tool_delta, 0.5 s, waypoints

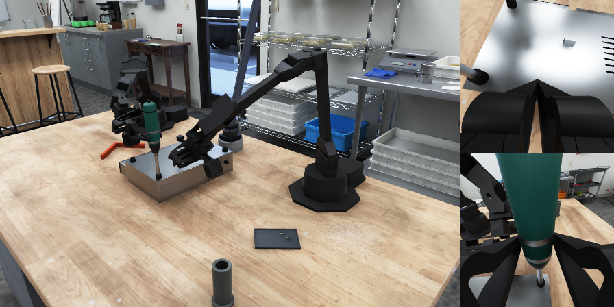R -228 378 951, 65 33 -68, -73 2 -69, 37. L -166 498 1004, -47 77 42, 65 -2 76, 0. Camera 587, -1 41 91, 100 2 0

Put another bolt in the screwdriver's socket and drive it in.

R503499499500500500490 L500500500500500500500
